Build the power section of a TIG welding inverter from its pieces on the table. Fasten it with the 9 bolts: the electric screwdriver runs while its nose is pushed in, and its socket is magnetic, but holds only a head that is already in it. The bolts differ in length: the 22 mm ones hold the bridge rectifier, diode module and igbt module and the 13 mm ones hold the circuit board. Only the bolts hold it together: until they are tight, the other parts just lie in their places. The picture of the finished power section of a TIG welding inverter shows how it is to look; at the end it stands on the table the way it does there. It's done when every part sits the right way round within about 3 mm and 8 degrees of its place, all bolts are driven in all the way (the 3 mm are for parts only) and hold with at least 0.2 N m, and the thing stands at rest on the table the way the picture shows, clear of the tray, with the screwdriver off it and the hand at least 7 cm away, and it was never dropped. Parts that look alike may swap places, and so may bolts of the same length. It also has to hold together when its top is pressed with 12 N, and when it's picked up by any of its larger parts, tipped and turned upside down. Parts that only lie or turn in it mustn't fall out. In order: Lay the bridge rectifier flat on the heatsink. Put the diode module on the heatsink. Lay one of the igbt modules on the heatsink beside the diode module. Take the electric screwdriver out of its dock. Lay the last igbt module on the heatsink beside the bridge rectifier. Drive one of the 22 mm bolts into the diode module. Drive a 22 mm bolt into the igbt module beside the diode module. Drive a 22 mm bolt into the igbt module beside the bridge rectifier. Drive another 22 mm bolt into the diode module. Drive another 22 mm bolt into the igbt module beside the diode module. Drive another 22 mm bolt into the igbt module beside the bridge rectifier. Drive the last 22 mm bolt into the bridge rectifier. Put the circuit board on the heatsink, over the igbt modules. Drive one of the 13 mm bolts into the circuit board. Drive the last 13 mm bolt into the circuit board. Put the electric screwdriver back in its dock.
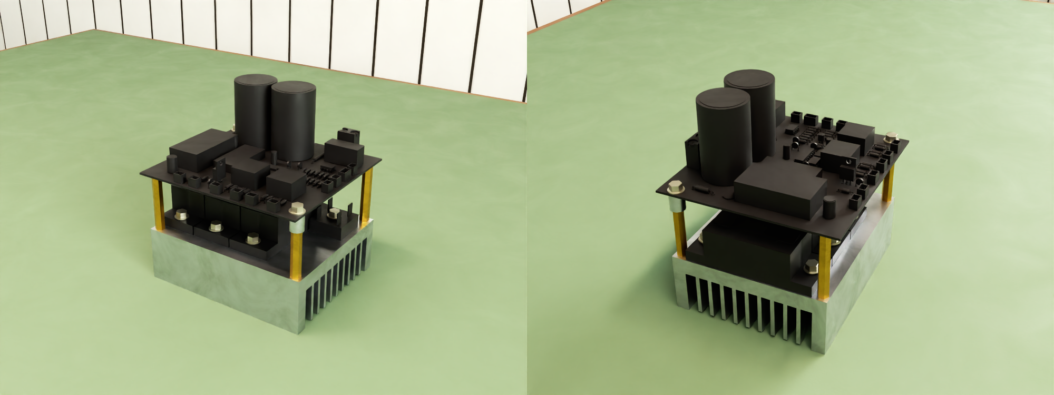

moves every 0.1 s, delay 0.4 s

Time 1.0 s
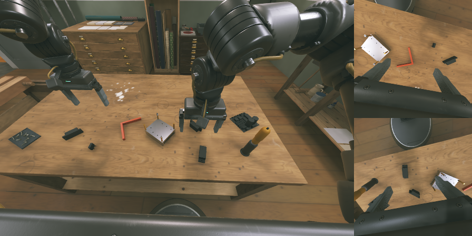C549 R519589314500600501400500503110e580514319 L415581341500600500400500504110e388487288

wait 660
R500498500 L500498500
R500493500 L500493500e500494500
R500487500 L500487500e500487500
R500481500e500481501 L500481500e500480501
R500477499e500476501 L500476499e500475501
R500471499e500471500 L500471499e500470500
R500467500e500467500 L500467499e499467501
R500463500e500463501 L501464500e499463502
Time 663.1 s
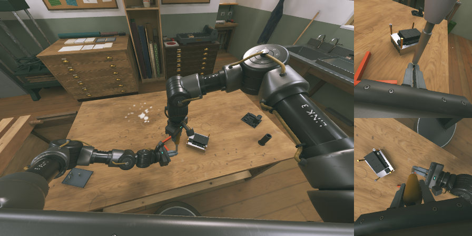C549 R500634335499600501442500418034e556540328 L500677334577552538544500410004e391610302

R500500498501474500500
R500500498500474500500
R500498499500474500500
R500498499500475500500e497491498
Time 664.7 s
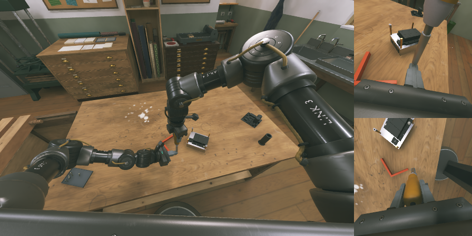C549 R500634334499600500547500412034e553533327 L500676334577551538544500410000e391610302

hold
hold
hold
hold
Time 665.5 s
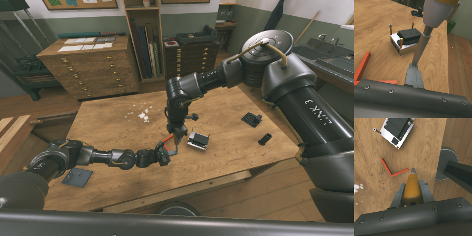C549 R500634334499600500547501412034e553533326 L500676334577551538544500410000e391610302

hold
R501500499
R500499500
hold
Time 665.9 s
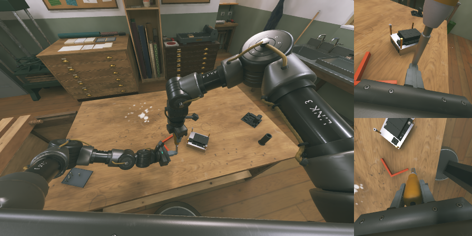C549 R500634334499600500547500412034e553533327 L500676334577551538544500410000e391610302

R500499500
hold
hold
hold
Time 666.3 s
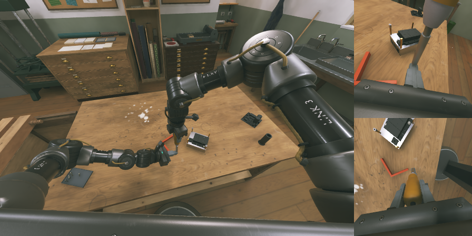C549 R500634334499600500547500412034e553533327 L500676334577551538544500410000e391610302

hold
hold
hold
hold
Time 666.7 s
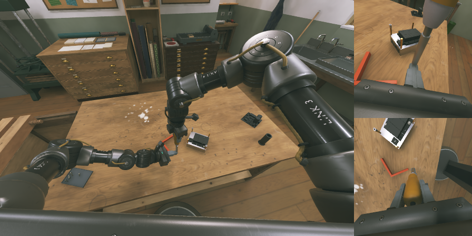C549 R500634334499600500547500412034e553533327 L500676334577551538544500410000e391610302

hold
hold
R500499499
hold
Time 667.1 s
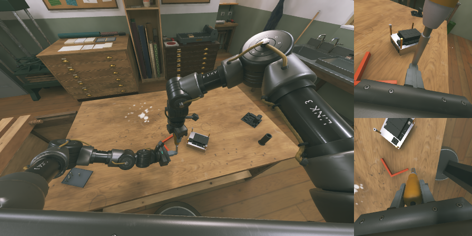C549 R500634334499600500547501412034e553533327 L500676334577551538544500410000e391610302

hold
hold
hold
hold
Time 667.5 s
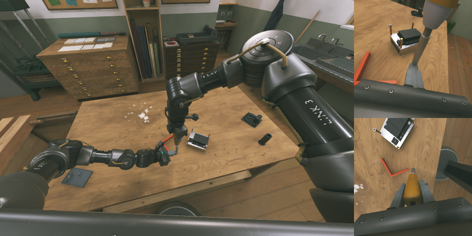C549 R500634334499600500547501412034e553533327 L500676334577551538544500410000e391610302

hold
hold
hold
hold
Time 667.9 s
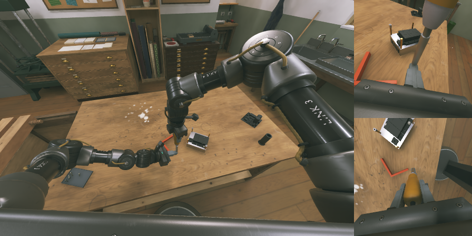C549 R500634334499600500547501412034e553533327 L500676334577551538544500410000e391610302

hold
hold
hold
hold
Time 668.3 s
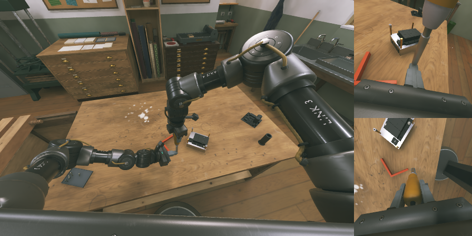C549 R500634334499600500547501412034e553533327 L500676334577551538544500410000e391610302

R500500500
R500499500
hold
R500499499
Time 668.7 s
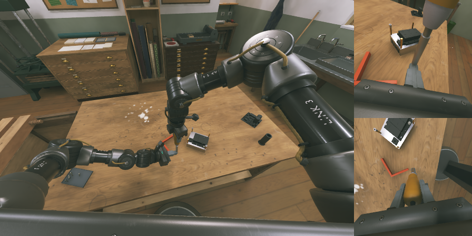C549 R500634334499600500547501412034e554533327 L500676334577551538544500410000e391610302

hold
hold
L500500500500500500514
L500500500500500500511
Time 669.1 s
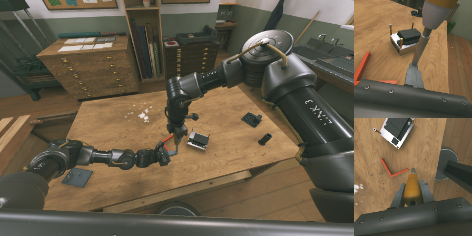C549 R500634334499600500547500412034e553533327 L500676334577551538544500410000e391610302

hold
hold
L500499499
L497498497
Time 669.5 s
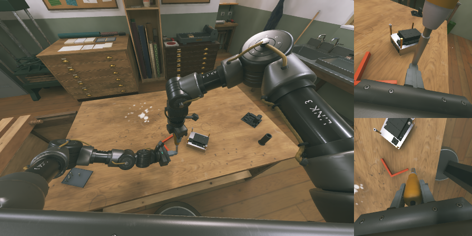C549 R500634334499600500547500412034e553533327 L500676334577551538544500410001e391610302

R500498500 L493496495
R500497501 L486493493499499500500
R502496502500502500500 L477493492496497500500
R508497505500508500500 L467496492493495501500
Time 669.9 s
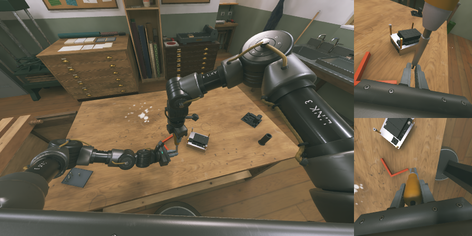C549 R500635334499600500547501412034e553533327 L500676334577551538544500410011e391610302

R516499508500515500500 L459501492489492501500
R527502513500523500500e525503502 L451505491485489502500
R536505516500530500500 L446507491482488502500
R541506519500535500500 L443506491482487503500e467473485
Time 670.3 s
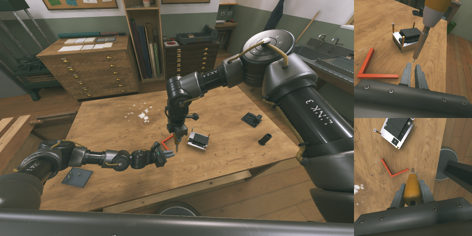C549 R500634335499600500545500411034e554533327 L493674332576553538546497411011e386608300

R542507519500537500500 L442505492482487502503
R542508519500538499500 L443506492481487502500
R542509519500538499500 L444506493481486503500
R539509520500537500500e530510498 L443506493482485503495
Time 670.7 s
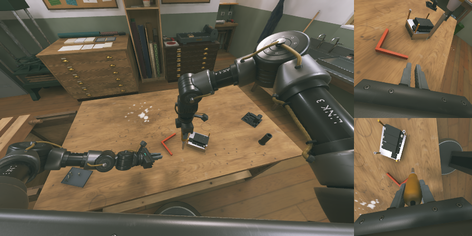C549 R512634340499600500512500401034e563534327 L473675328569562537559481422011e373601294

R534509519500533500500 L444507492483485503500
R528509516500527500500 L443508492484484504500
R520509511500519500500 L444508492485484504500
R512507506501511500500 L442508493485483505500
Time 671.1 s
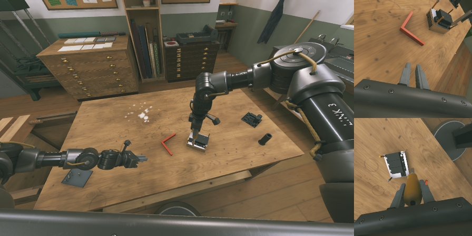C549 R528638348499600501461500408034e577539328 L450678325560573532573466441014e361590287

R505504502500505499500 L442508493486482505500
L441508493486482505500
R500500500500500500500 L441508492486482505500
L442507492486482506500e492486491
